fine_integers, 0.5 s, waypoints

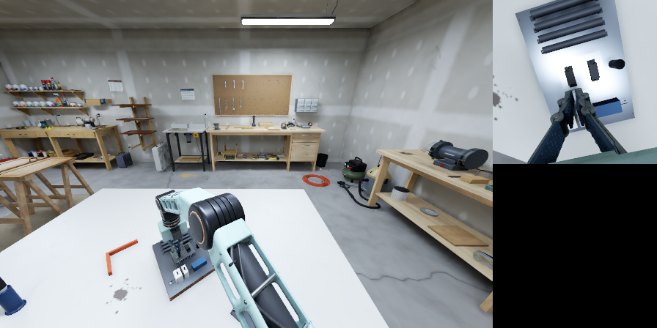R 539 435 88, 6 4 -100, 63 -78 1, 6. Base. Camera 13 135 719, 93 0 -37, 0 -100 0
53876,43470,8768,-29430,-10419,-1110,602,0,0,0

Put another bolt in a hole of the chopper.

54217,43731,7230,-29361,-10386,-1120,484,0,0,0
